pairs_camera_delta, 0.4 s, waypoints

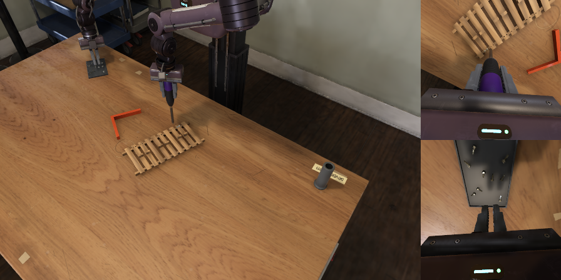R -562 -387 1545, 4 83 56, 91 -27 33, 8. L -153 -172 1168, -1 67 75, -99 -9 7, 31. Base. Camera 964, 1 -66 -75

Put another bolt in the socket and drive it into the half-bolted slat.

R: position x=-45 y=-30 z=+26 rotation rx=+8.4 ry=+17.9 rz=+17.7 grip=+1 | L: position x=+0 y=-1 z=-1 grip=-31 | base forward=+0 left=+0 turn_left=+0.0
